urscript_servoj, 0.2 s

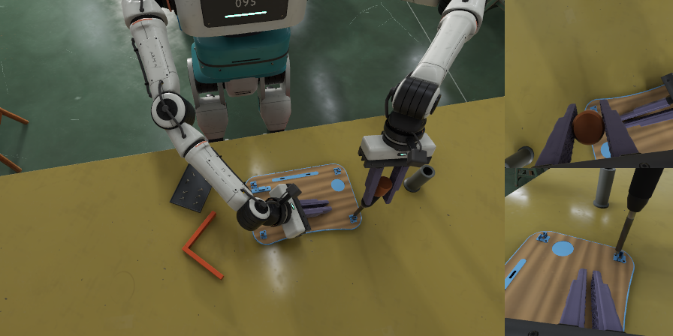R joints 68 -4 -79 30 -55 63 -87, 552 154 27, -14 80 -58, 99 17 0, 8. L joints 111 42 -108 89 -88 71 -139, 598 233 188, 35 -4 -94, -9 -100 1, 35. Torso joints 299. Base. Camera 806 -93 871, -43 7 -90, 16 99 0
servoj([1.1877, -0.0623, -1.3867, 0.5310, -0.9581, 1.0944, -1.5111]) # right
rq_move(238) # right
servoj([1.9304, 0.7393, -1.8854, 1.5540, -1.5376, 1.2327, -2.4198]) # left
rq_move(186) # left
set_torso([0.299])
set_base([0.000, 0.000, 0.0000])

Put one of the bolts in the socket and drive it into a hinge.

servoj([1.1865, -0.0643, -1.3901, 0.5273, -0.9619, 1.0948, -1.5107]) # right
rq_move(237) # right
servoj([1.9293, 0.7391, -1.8853, 1.5529, -1.5374, 1.2328, -2.4206]) # left
rq_move(206) # left
set_base([0.000, 0.000, 0.0004])
